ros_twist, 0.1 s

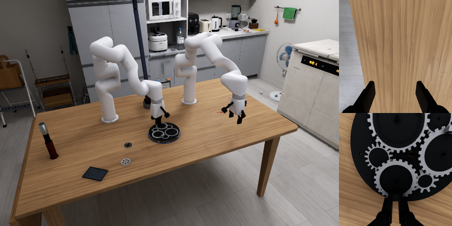R 312 -32 54, 1 0 -100, 40 -92 0, 11. L 583 400 120, 0 0 -100, -100 0 0, 77. Camera 1560 -420 902, -80 30 -52, 37 93 -3

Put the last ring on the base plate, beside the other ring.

right_twist: {linear: {x: 0.000, y: 0.000, z: 0.000}, angular: {x: 0.00, y: 0.00, z: 0.00}}
right_gripper: {position: 0.000}
left_twist: {linear: {x: 0.000, y: 0.000, z: 0.000}, angular: {x: 0.00, y: 0.00, z: 0.00}}
left_gripper: {position: 0.077}
